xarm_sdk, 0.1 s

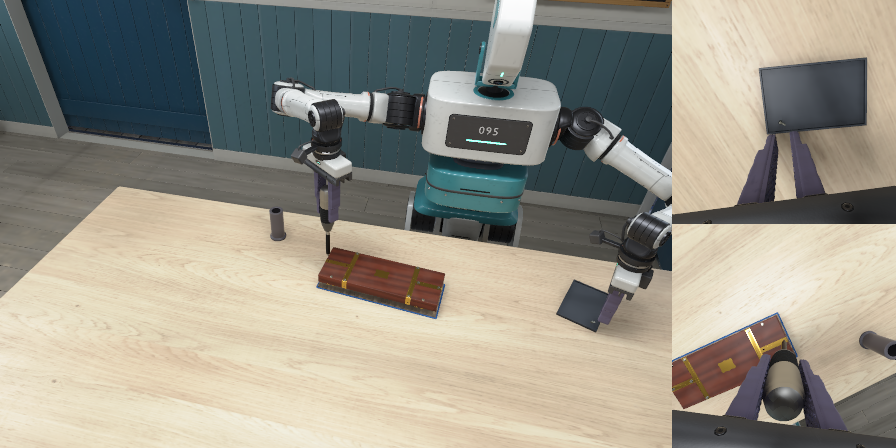R 394 -363 209, 0 1 -100, -63 -77 0, 37. L 426 326 45, 0 1 -100, -93 36 0, 17. Base. Camera 1331 -130 938, -76 -17 -62, -22 97 0
right.set_servo_cartesian([394.3, -362.6, 208.7, -179.8, 0.3, -39.3])
right.set_gripper_position(246)
left.set_servo_cartesian([426.1, 326.4, 44.8, 179.9, 0.4, -111.1])
left.set_gripper_position(116)
base.move(0.0, 0.0, 0.0)

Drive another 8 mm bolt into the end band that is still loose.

right.set_servo_cartesian([393.8, -362.3, 196.6, -179.7, 0.3, -39.2])
right.set_gripper_position(0)
left.set_servo_cartesian([426.0, 326.5, 44.8, 179.9, 0.4, -111.1])
base.move(-0.1, 0.0, 0.0)
